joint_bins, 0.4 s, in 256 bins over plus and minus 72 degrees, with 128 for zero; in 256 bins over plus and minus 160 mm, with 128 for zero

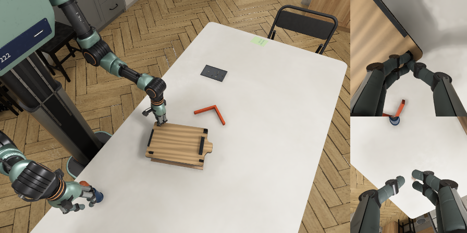R joints 20 12 98 17 -110 -60, 533 -282 325, 14 7 -99, 44 89 13, 12, tips 0 -15 146, 12 14 146, -12 14 147. L joints 11 -1 73 4 -83 -24, 474 206 109, 1 -9 -100, -92 40 -4, 0, tips 0 6 145, 12 -5 146, -12 -5 146. Torso joints 930. Base. Camera 909 -266 1088, -32 45 -83, 85 52 -5

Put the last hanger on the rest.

128 128 128 128 128 128 25 128 128 128 128 128 128 128 128 128 129 128 126 128 130 128 0 128 128 128 128 128 128 128 128 128 128 128 128 128
